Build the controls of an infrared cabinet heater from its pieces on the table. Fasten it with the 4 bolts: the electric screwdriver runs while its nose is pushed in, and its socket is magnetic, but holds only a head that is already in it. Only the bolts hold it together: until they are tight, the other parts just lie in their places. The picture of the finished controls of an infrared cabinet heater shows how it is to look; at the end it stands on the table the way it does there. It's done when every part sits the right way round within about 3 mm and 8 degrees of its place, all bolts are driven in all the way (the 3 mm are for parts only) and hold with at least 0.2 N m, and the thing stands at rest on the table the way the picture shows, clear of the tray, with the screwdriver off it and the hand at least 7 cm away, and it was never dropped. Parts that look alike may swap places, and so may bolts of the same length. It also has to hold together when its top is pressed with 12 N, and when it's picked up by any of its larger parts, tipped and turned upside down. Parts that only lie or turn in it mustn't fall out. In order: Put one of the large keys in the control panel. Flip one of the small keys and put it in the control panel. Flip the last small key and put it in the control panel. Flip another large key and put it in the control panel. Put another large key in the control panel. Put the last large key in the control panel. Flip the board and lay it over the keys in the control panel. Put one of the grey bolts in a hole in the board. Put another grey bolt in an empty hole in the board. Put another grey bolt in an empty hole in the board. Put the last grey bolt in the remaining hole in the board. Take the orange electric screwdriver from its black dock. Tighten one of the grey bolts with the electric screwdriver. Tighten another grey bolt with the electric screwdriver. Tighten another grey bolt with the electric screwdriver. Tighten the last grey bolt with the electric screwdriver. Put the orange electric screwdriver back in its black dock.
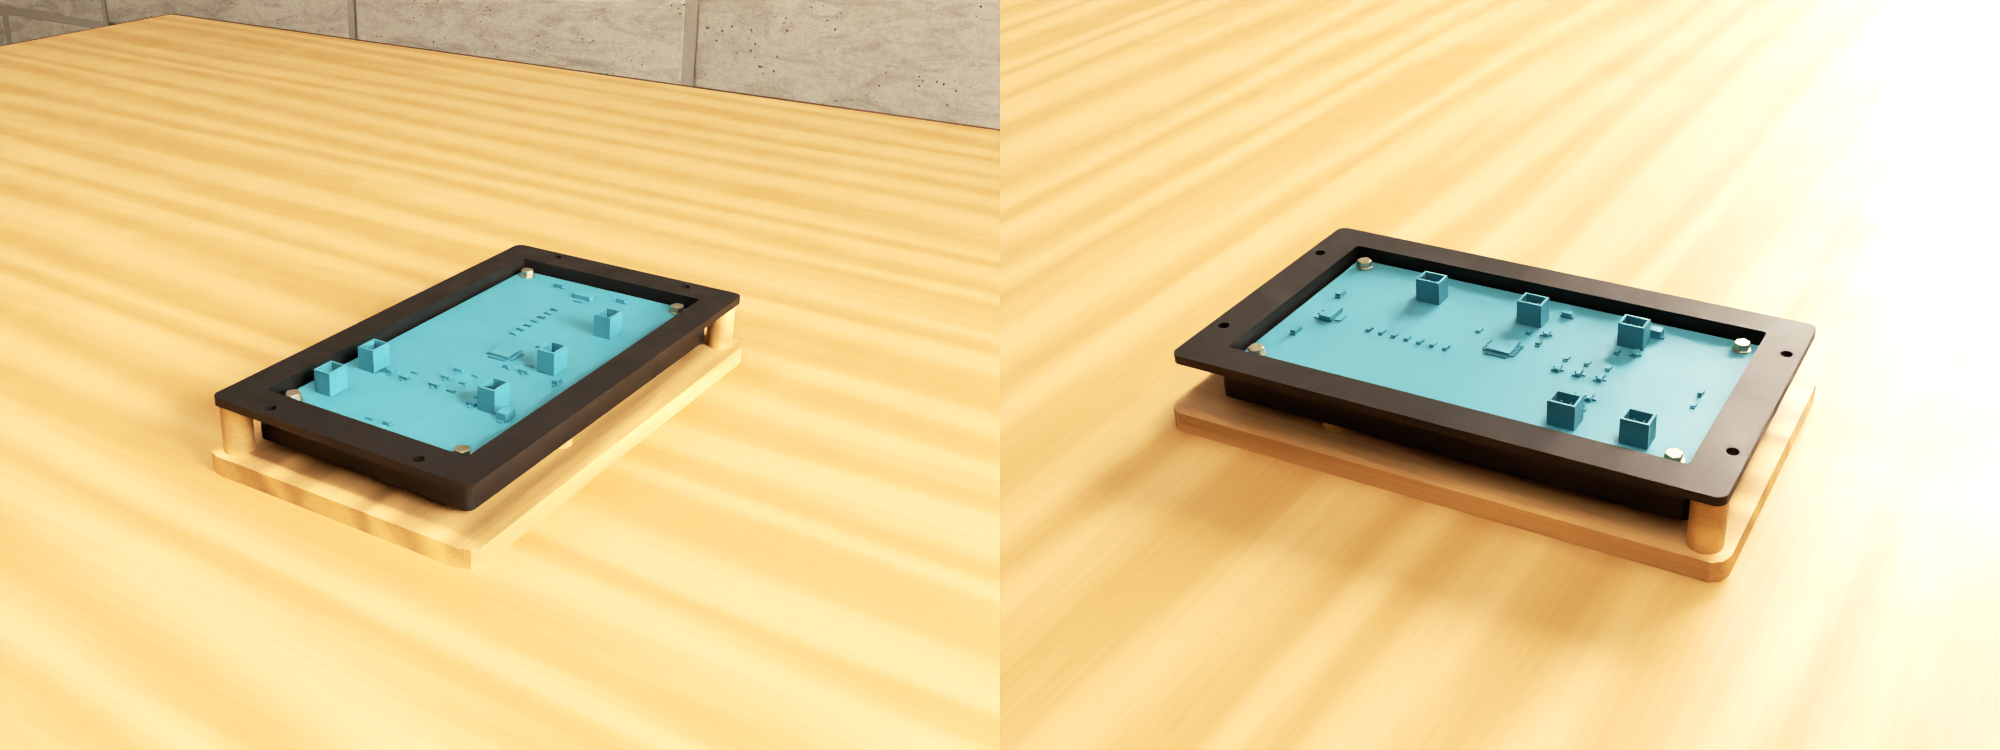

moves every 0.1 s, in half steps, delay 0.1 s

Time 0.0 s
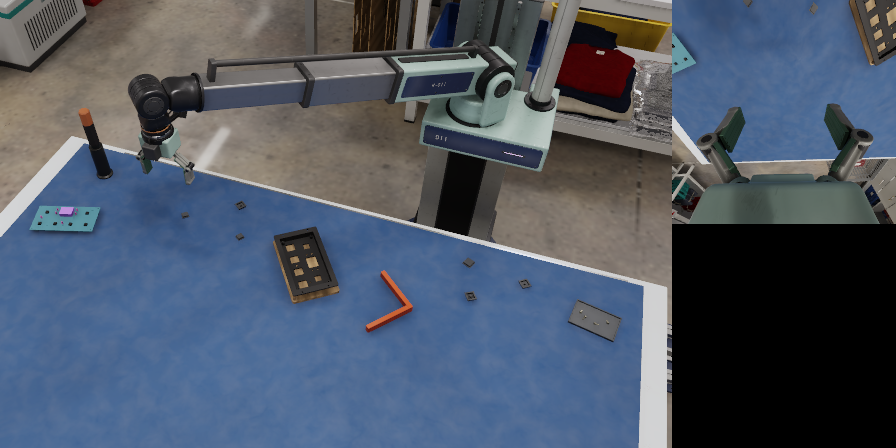C549 R414766520501600502594500465096e436715531

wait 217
R502504502500502500473
R505514511500504500500
R514534522500508500500
R522558536500516500500
R531576551500522500500
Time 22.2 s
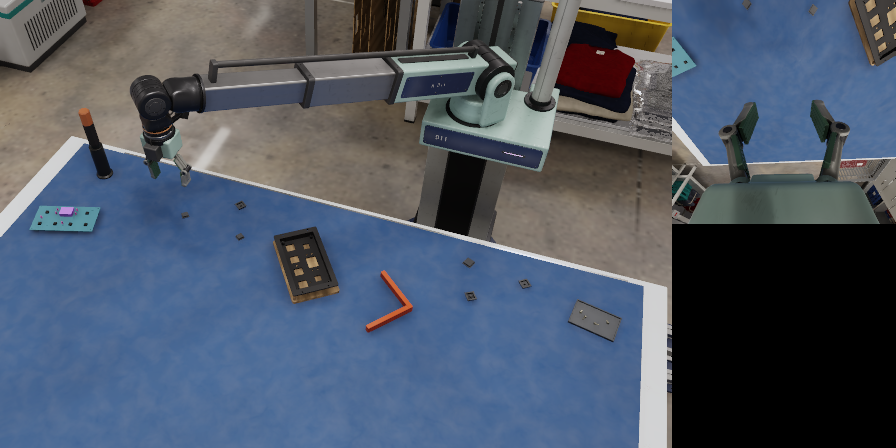C549 R415768522501600502593500463068e437717532

R538586564500526500500
R541592571500528500500
R545598571500528500500
R545604573500530500500
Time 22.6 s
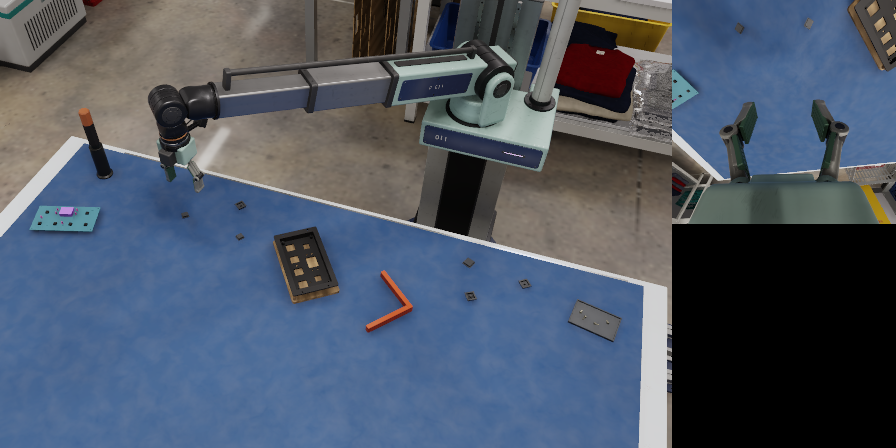C549 R421782531501600501587500450069e443729542

R541604572500530500500
R539602570500530500500
R539602568500530500500
R541600569500530500500
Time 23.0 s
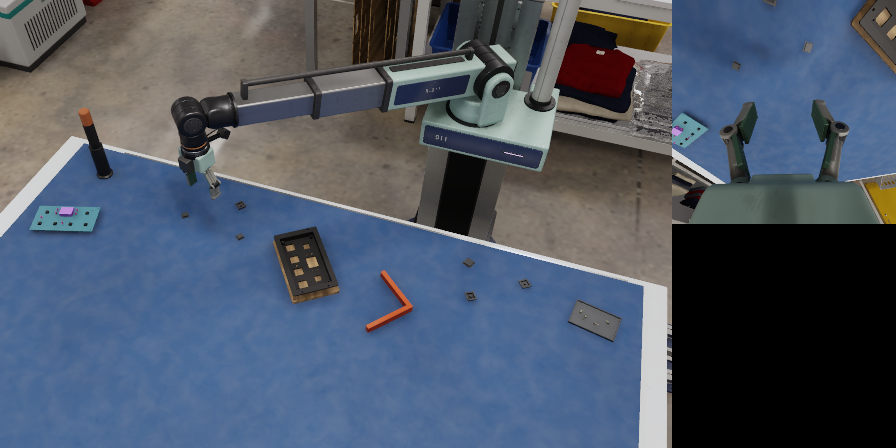C549 R428799543502600501577500436069e451745553

R545598571500530500500
R547594575500532500500
R546588577502534500500
R547580573502534500500
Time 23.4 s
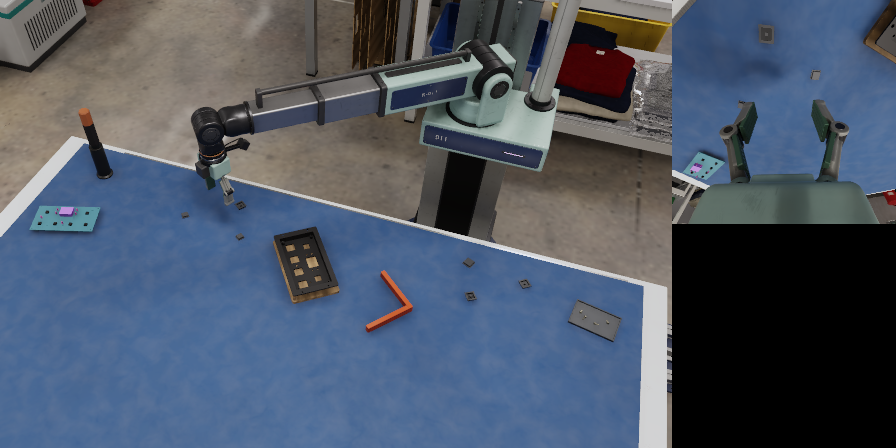C549 R436816555502600501564499423069e458760564

R545566571500532500500
R538548560500526500500
R531530547500520500500
R519516530500512500500
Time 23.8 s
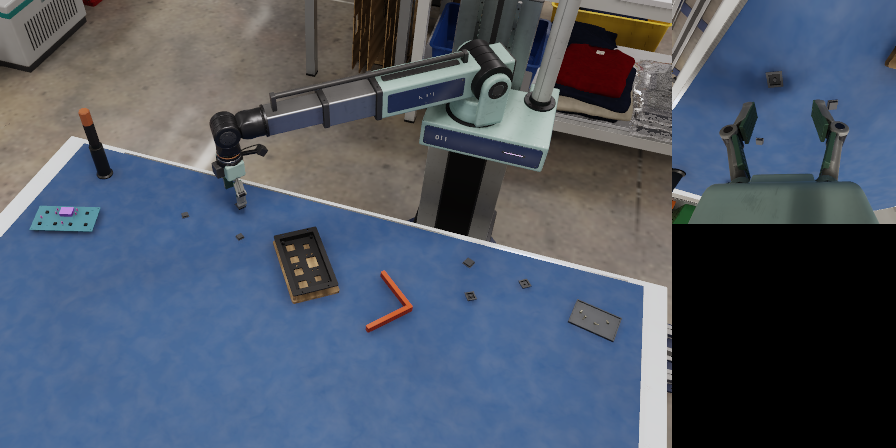C549 R442827565502600501550500414069e466770574

R511506515
R505502507
hold
hold
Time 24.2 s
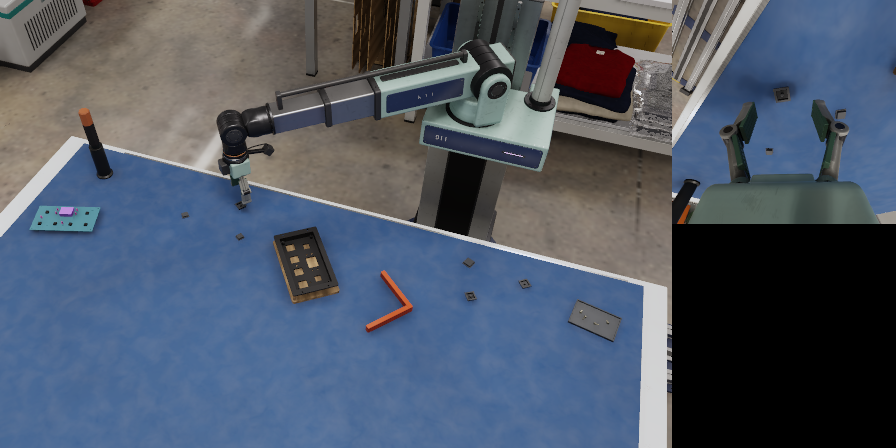C549 R446830571502600500544500410069e469772578

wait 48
R498506502500498500464
R494518503500494500500
R492534503502490500500
R490548501502484500500
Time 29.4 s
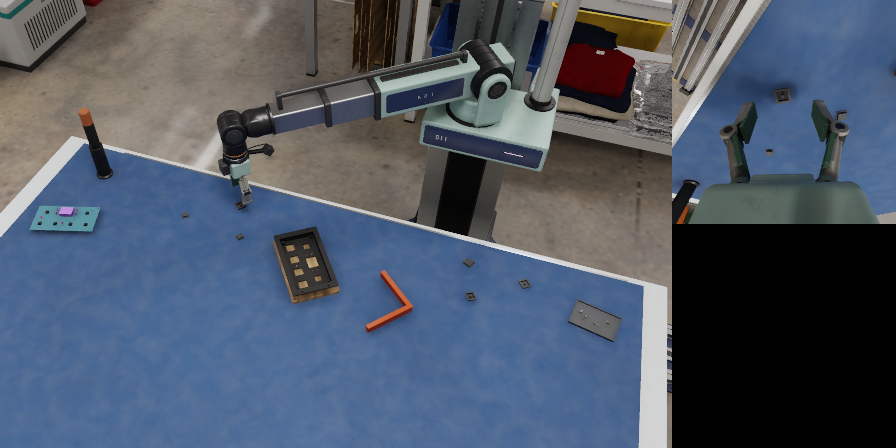C549 R446831571502600501545500411067e469772578

R492552499500484500500
R494546499500488500500
R498532500500492500500
hold
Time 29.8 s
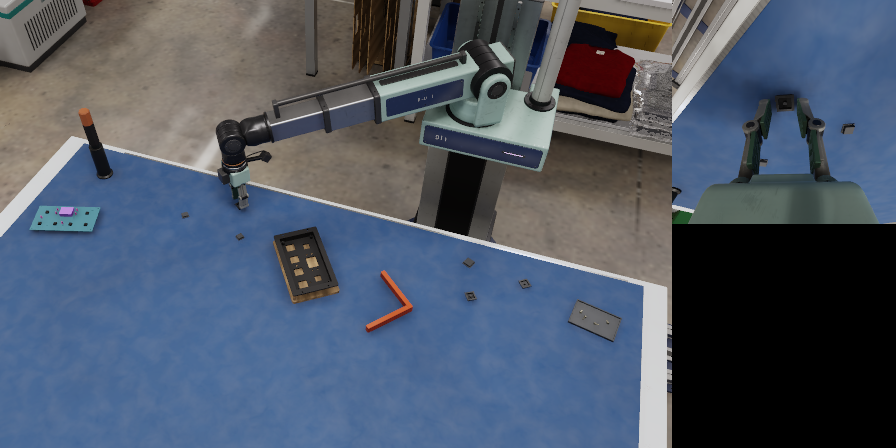C549 R444839571502600501552500415033e467779578

R500506500
hold
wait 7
R500502500
R500504500
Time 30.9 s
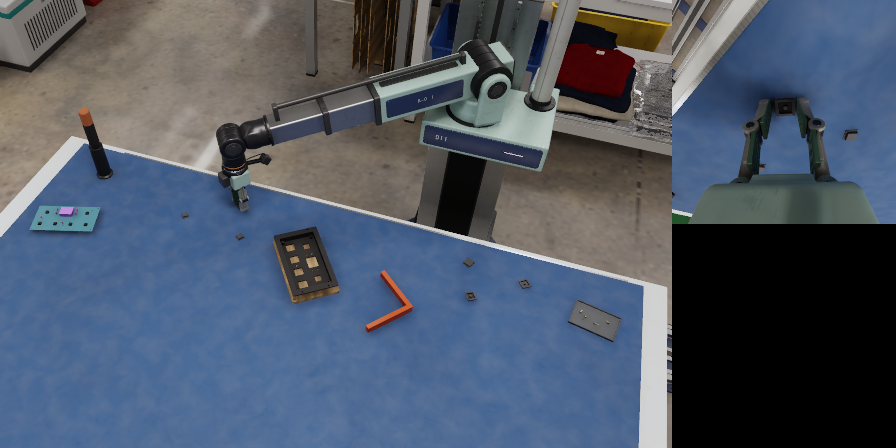C549 R444841571502600501554500416033e467781578

R500508502
R502510502
R502510502
R500500500
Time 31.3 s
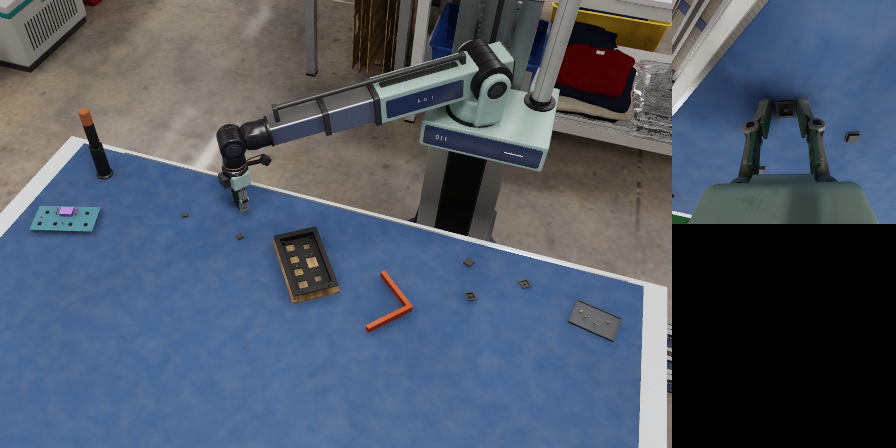C549 R444842571502600501554500416033e467782578

hold
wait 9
R502498502
R502496502
R502494502
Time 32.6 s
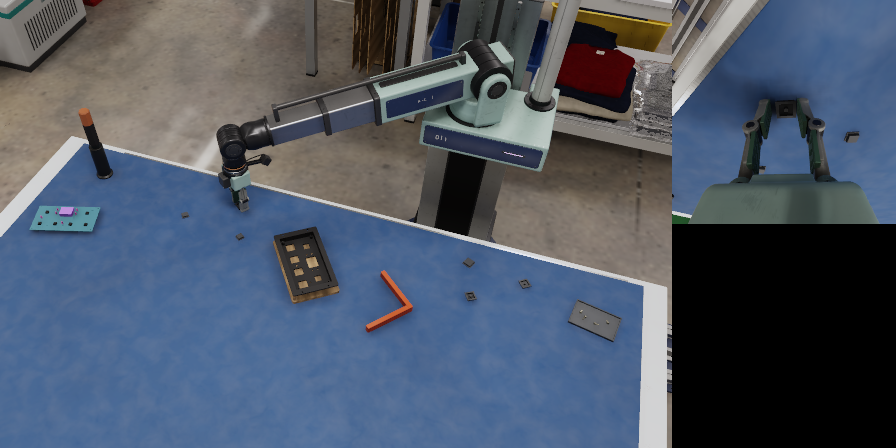C549 R444842571502600501554500416033e467782578

R500496500500500500483
hold
hold
hold
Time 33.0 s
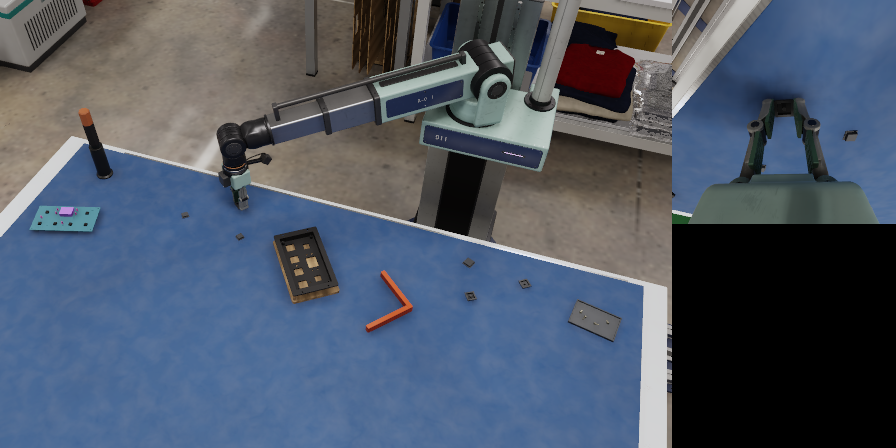C549 R444841571502600501554500416024e468781578

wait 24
R500496500
R502484502
R511462495500502500500
R522440482502506502500
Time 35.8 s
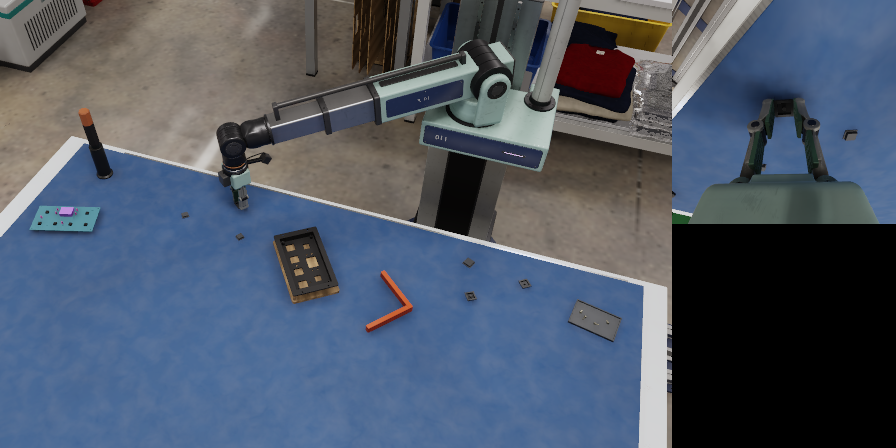C549 R444841571502600501554500416024e468780578

R540434458502510502500
R557442433504514502500
R569458417506516503500
R576474407506518503500
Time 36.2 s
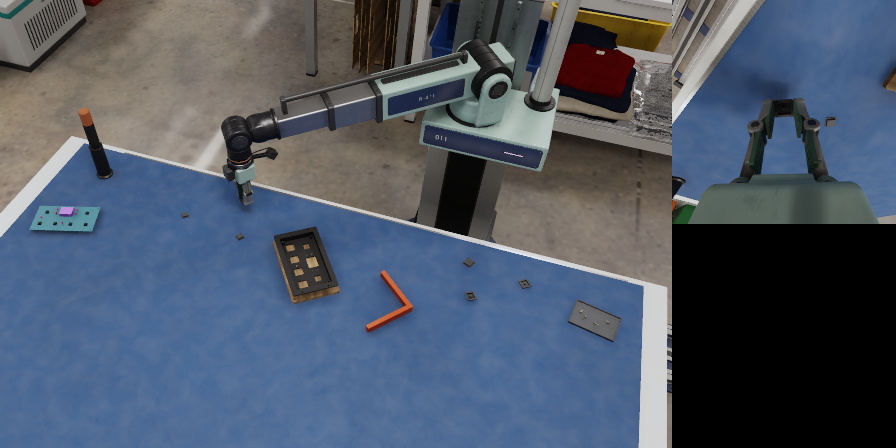C549 R450831566501600502550502413024e474772573

R580490404506520503500
R584500402506520503500
R586508404506520503500
R586512404506520503500
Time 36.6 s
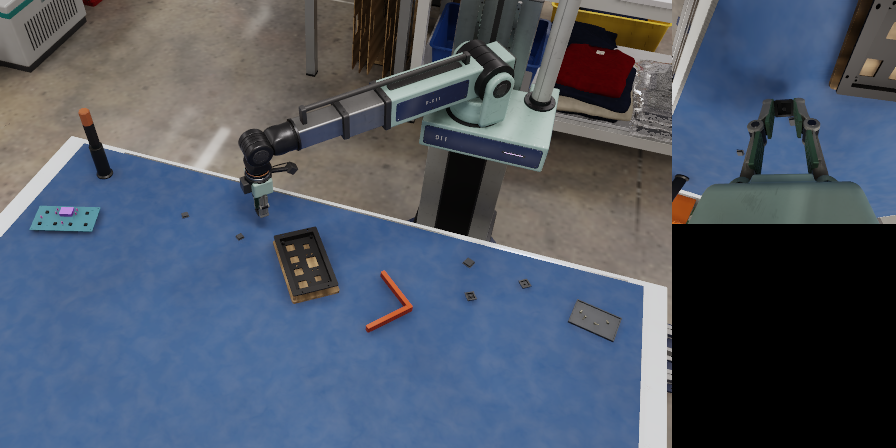C549 R461827552500600506541506409024e486769558

R580514410506518503500
R571516417506516503500
R555514433504512500500
R537512453502510500500
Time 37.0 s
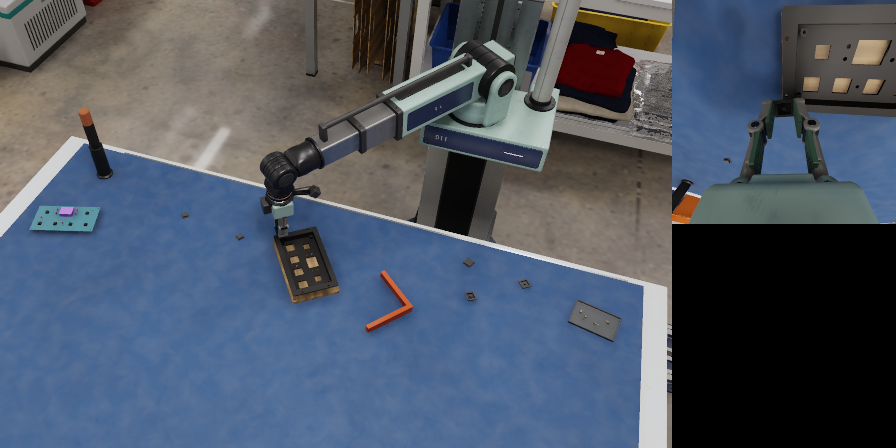C549 R476830534498599511529511405024e499771543

R521508474
R509504487
hold
hold
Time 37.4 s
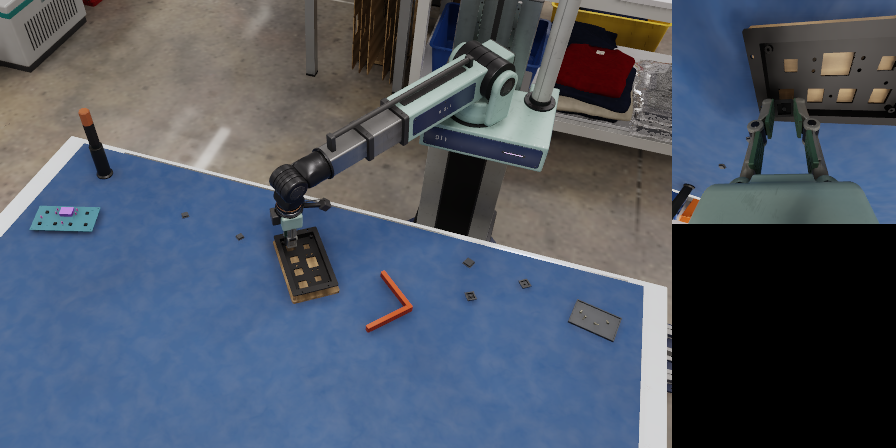C549 R481831528499599512525512404024e503773537

hold
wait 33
R504504500500498502500
R506508499500496504500
R506514501
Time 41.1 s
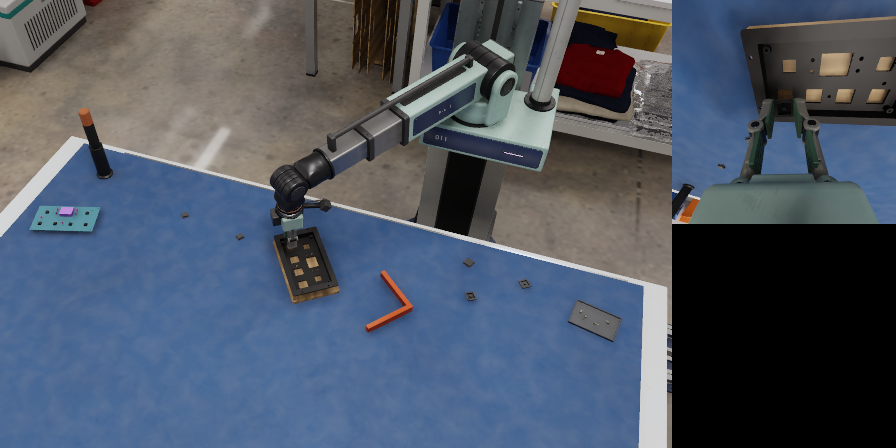C549 R481832528498599512526512404024e503773537

R504516500
R500516502
R500516502
R500516504
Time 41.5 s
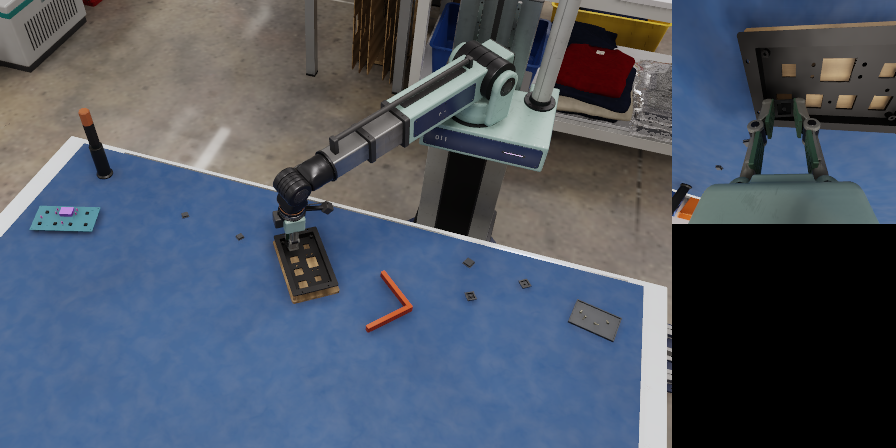C549 R482834528497599512527512404024e504775537

R500518504
R500514502
hold
R500506500
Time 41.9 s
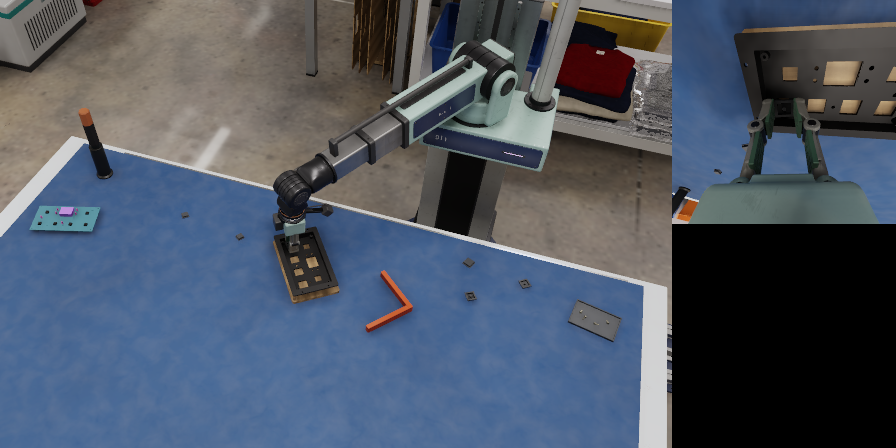C549 R482837529497599512527512404024e504777538

hold
R500504500
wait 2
R500502500
hold
R500500500
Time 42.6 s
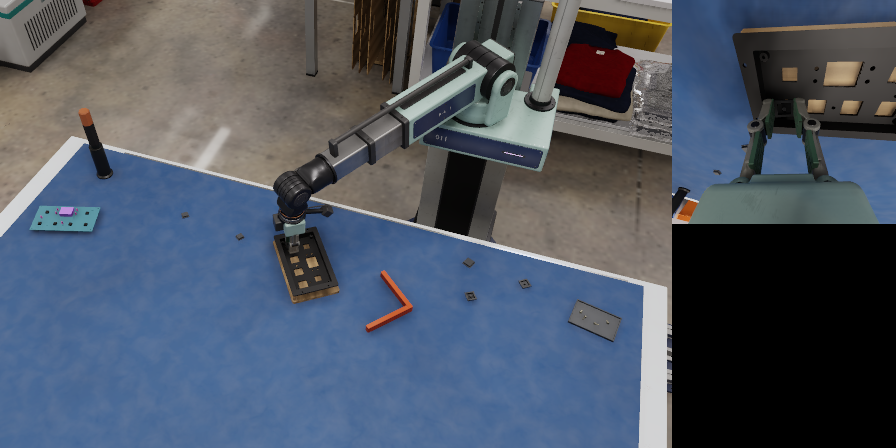C549 R482837529497599512527512404024e504778538

hold
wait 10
R500502500500500496500
R498502500501500494500
hold
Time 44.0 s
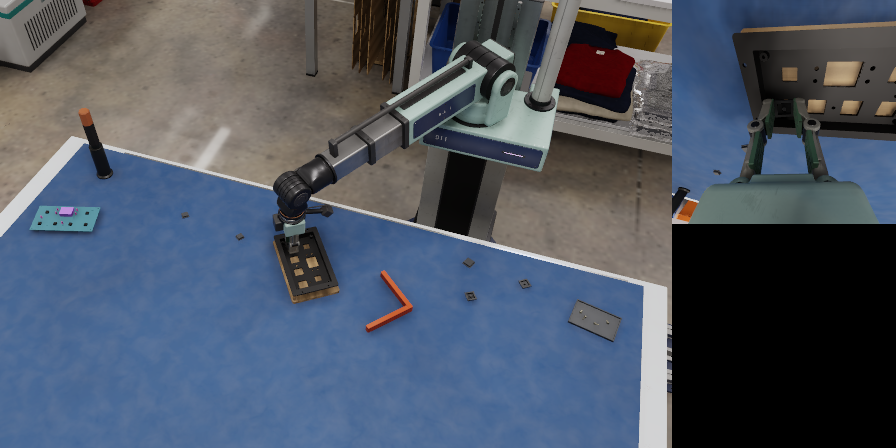C549 R482837529497599512527512404024e504778538

R500502500
hold
R500502500
R500502500
hold
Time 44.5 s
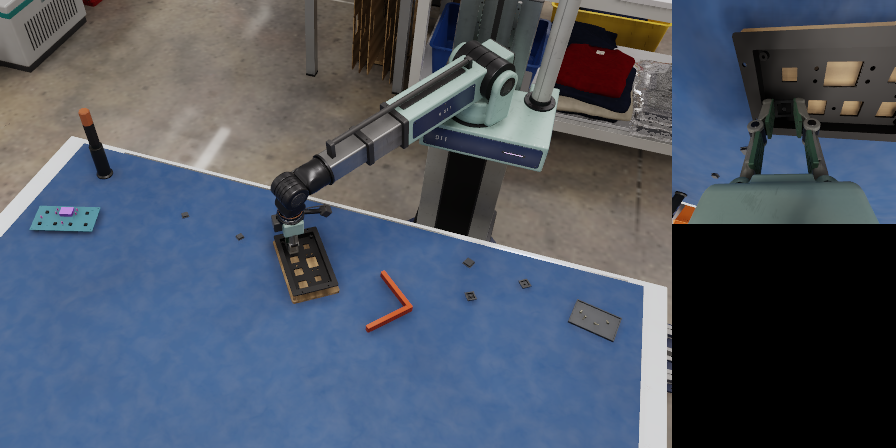C549 R482838528499599512527512404024e503778537

R500502500
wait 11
R500500498
hold
R500500496
R500500498500500500515
R500500498500500500507
hold
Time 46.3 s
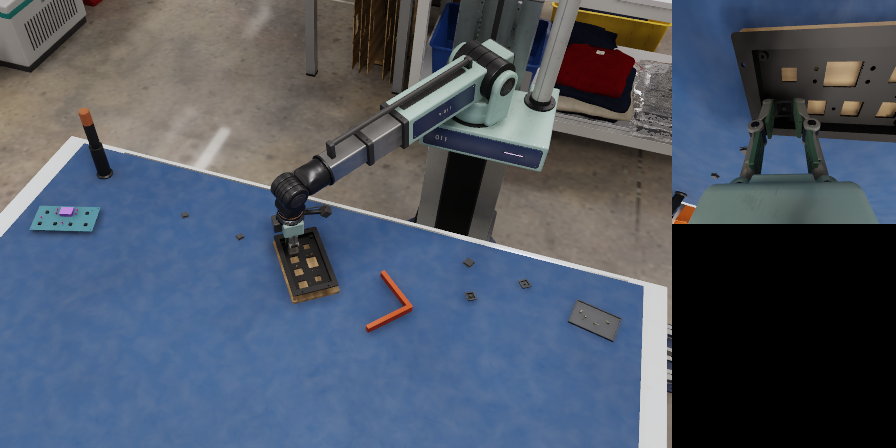C549 R482838528499599512527512404024e503778537

hold
hold
hold
hold
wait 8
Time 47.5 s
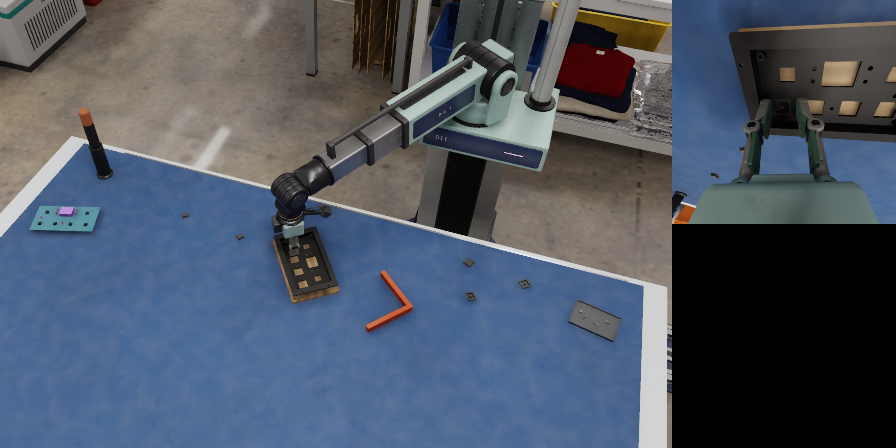C549 R482838528499599512527512404031e503778537

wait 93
R500494498
R500484496
R500464496496500498500
R500446498488500497500
R500442502482500494500
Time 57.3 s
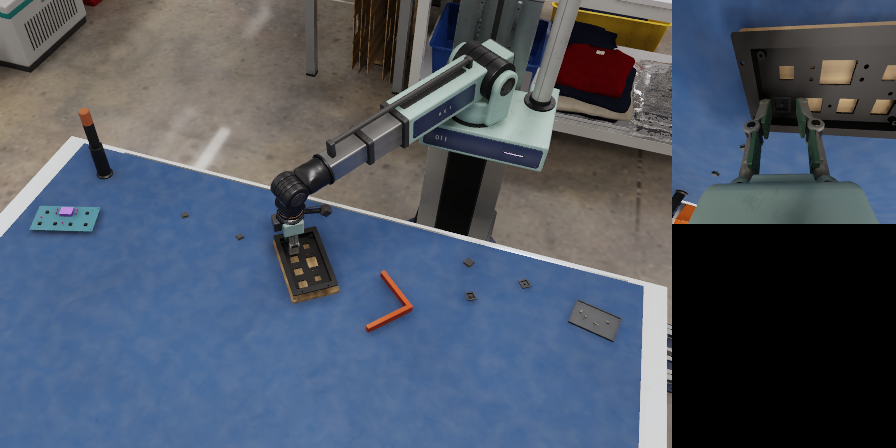C549 R482835528500599512527511404031e503776537

R500454504482500494500
R500472504486500497500
hold
hold
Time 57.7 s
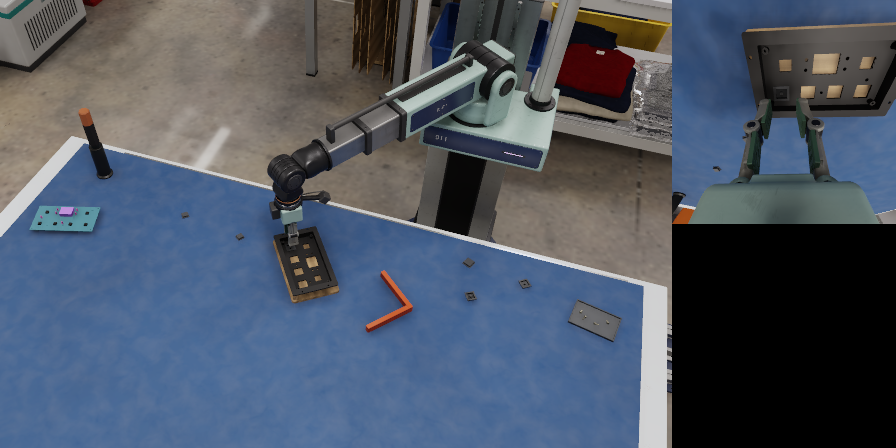C549 R482827528502600503527502404031e502769542

hold
hold
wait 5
B500498500
B500490500
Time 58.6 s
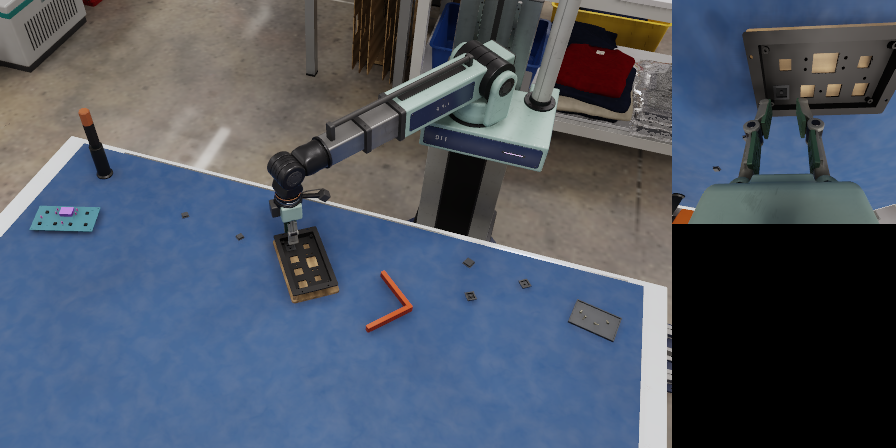C549 R482827528502600501527500404031e502769543

R498500500 B500478500
B500464500
B500453499
B500445499
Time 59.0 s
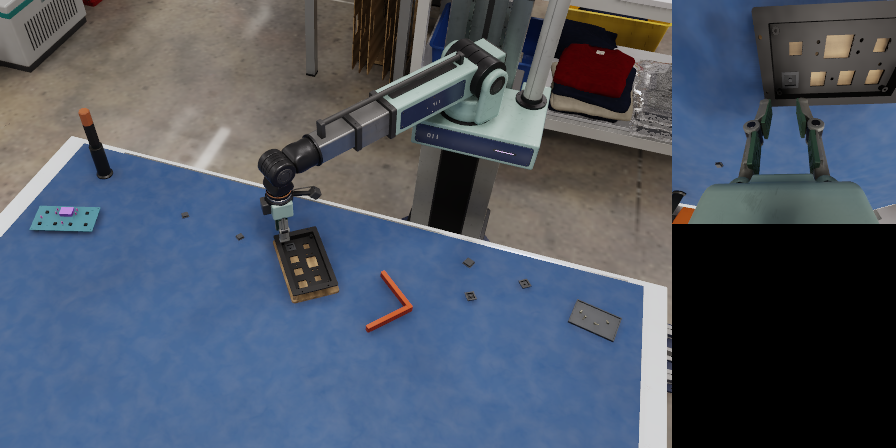C549 R476827530502600501527501404031e494769545

B501440499
B501437500
B500438500
B500442500
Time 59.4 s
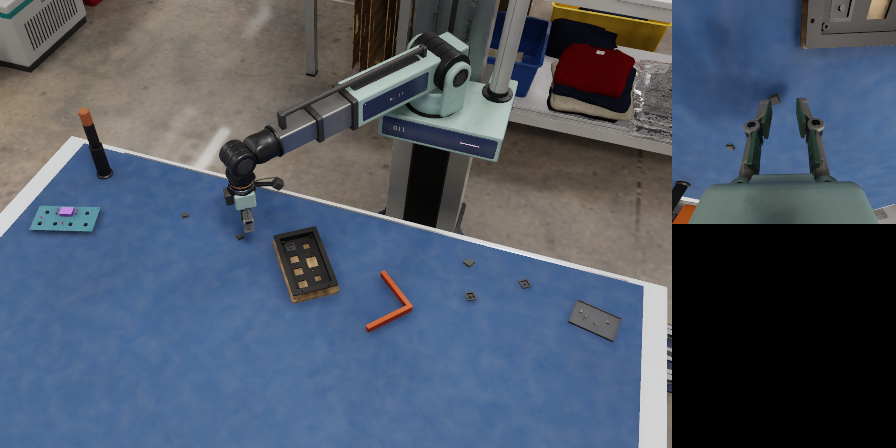C549 R449827540502600501527501404031e469769554

B500449499
B500458499
B501470500
B501483500
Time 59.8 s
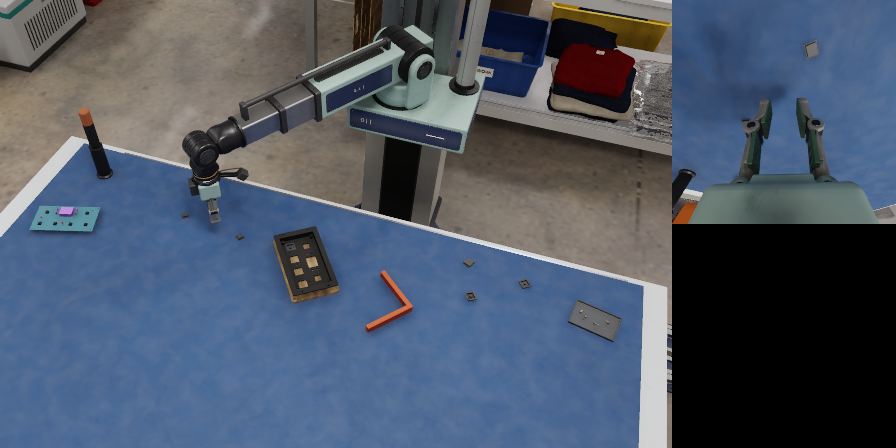C549 R427827548503600501527500404031e448769562

hold
hold
hold
hold
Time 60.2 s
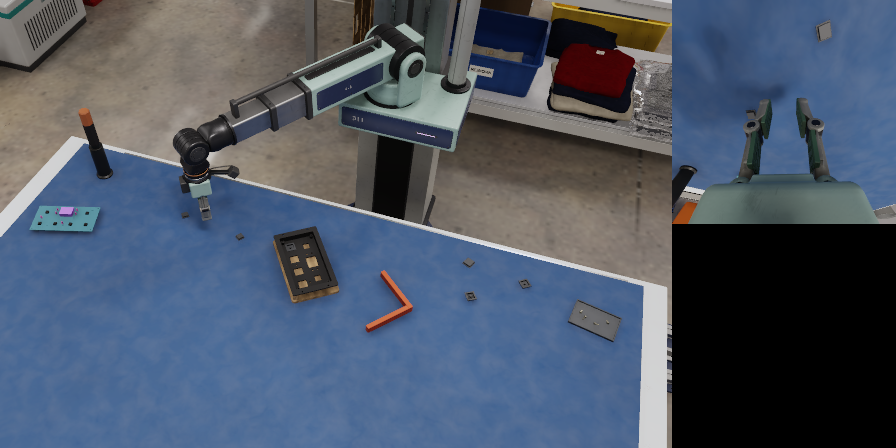C549 R424827549502600501527500404031e444769564

hold
hold
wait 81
R500500500500502500512
R498500502500506496500
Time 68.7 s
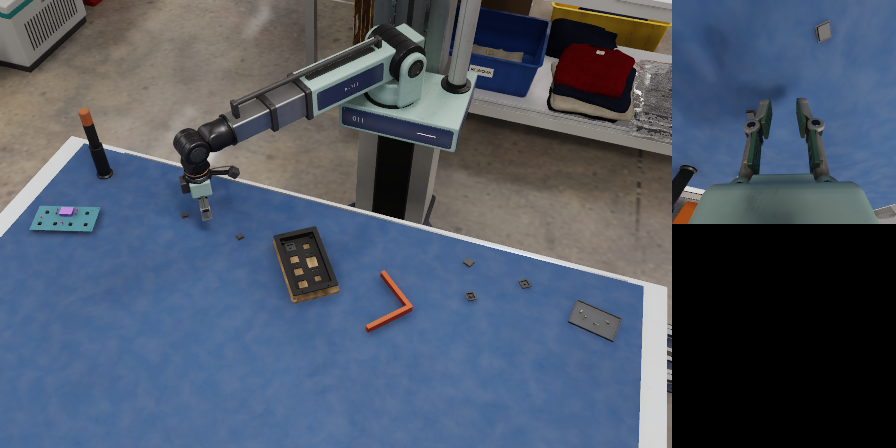C549 R424827549502600501527500404031e444769563

R494500501503512492500
R485500505504526484500
R479500508504538476500
R473502513503548470500
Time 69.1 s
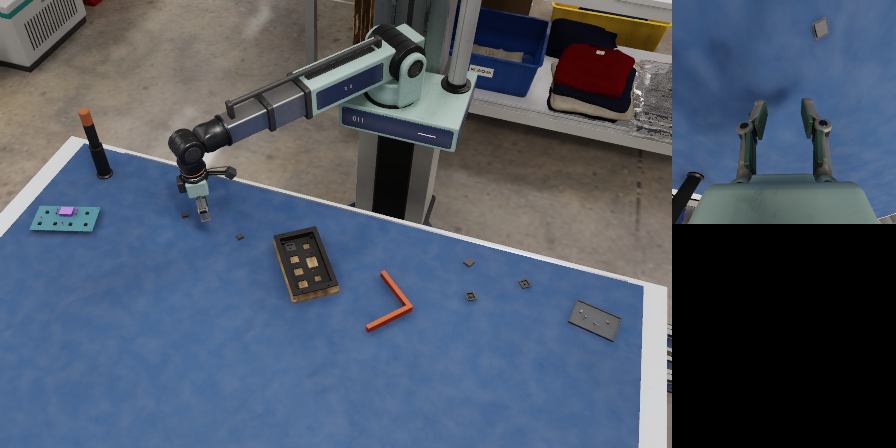C549 R422827550508600502517501402043e441769563

R470502515501554466500
R472504517498556464500
R474504519496558461500
R476506520492558463500
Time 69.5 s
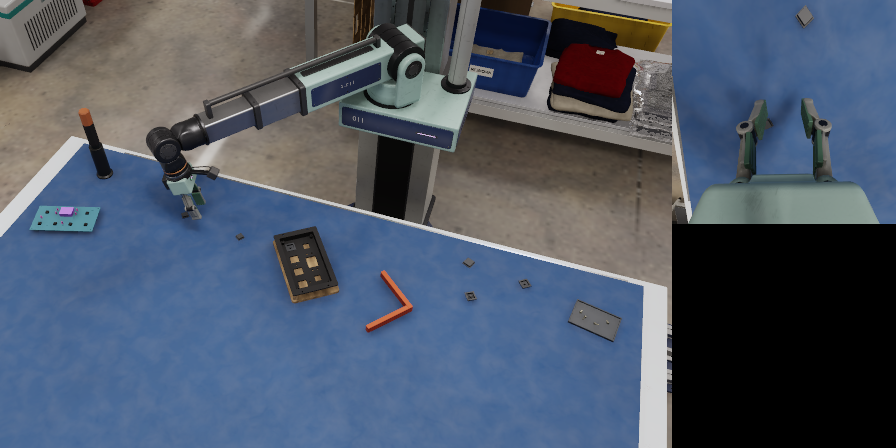C549 R417827552527596497487500401043e427770566

R476508520490558465500
R476508522486558464500
R474508521483558466500
R474508521481556468500
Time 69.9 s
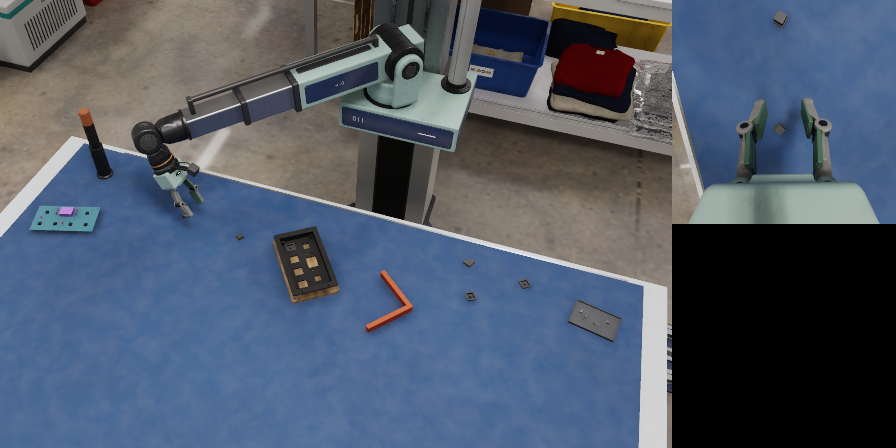C549 R413828555543588479454501411043e414775576

R474510519479556470500
R474514521477558472500
R474514521475558473500
R476518522472558477500
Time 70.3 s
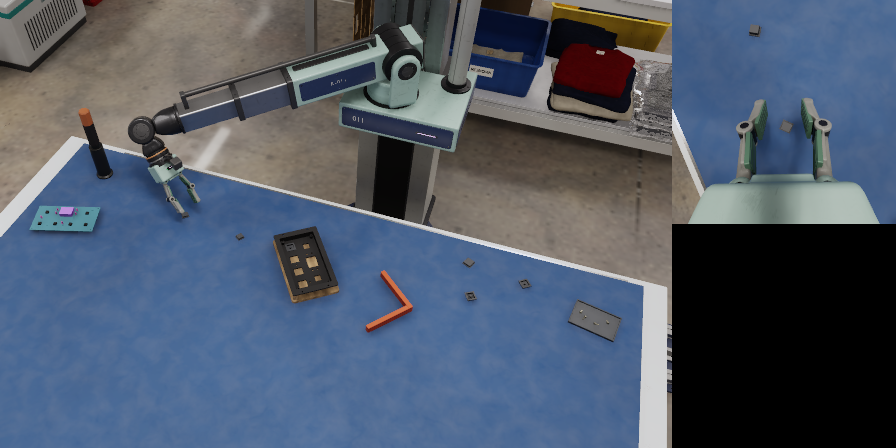C549 R409830559546576454428501431043e408782591

R478520522470556481500
R482522520471550485500
R484522516475542487500
R489518511483530492500
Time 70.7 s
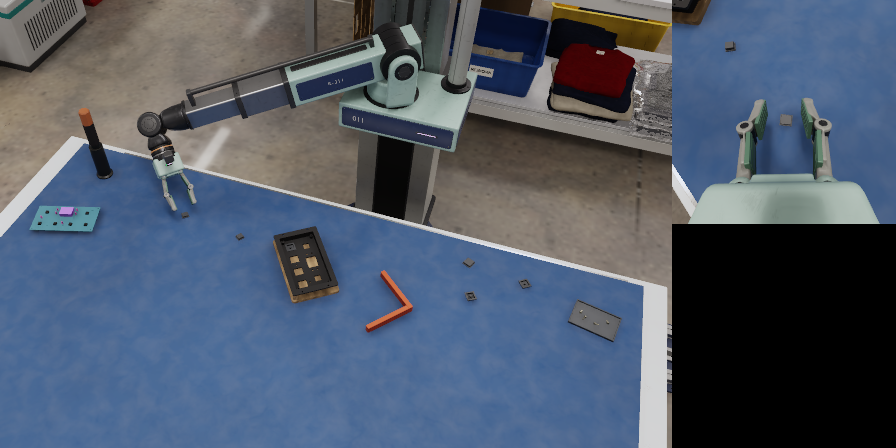C549 R405833562535561429410501456043e409792606

R491512509488522495500
hold
hold
hold
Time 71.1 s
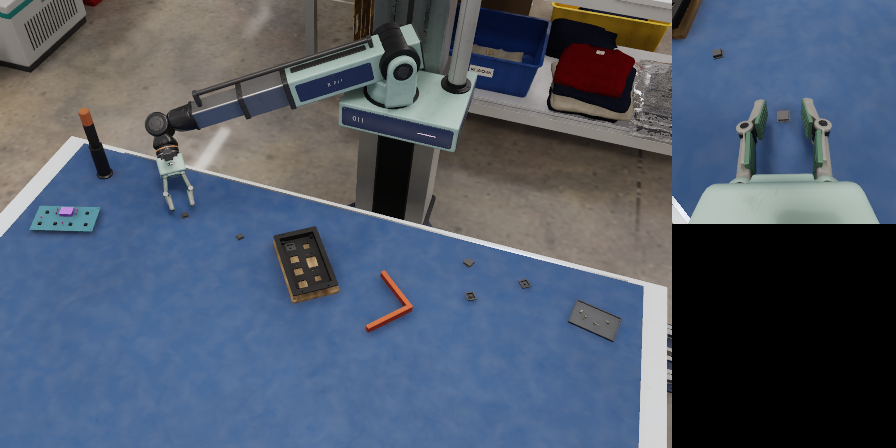C549 R403835564528555421405502468043e413797613

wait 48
R500502500498500500484
R502512500
R504522502496500498500
R504528502
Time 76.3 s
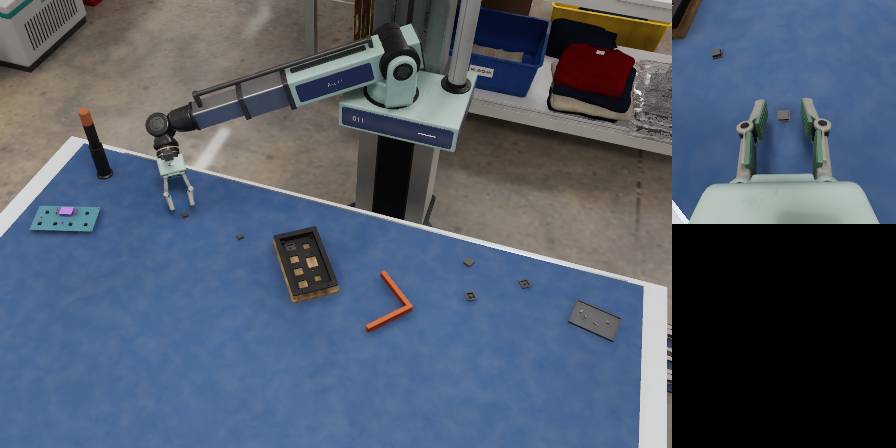C549 R403836564528555421405501468043e413798613

R502526502
R500518500
hold
hold
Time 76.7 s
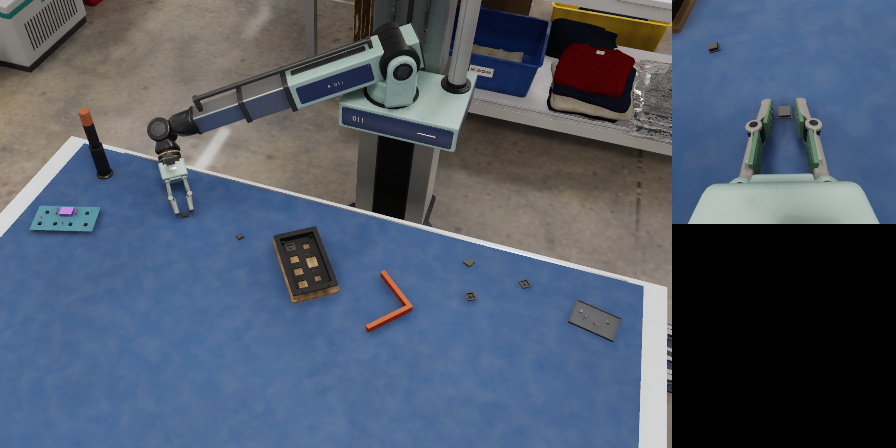C549 R404840564528553420405502468027e413802614

R500502500500500500482
hold
hold
hold
hold
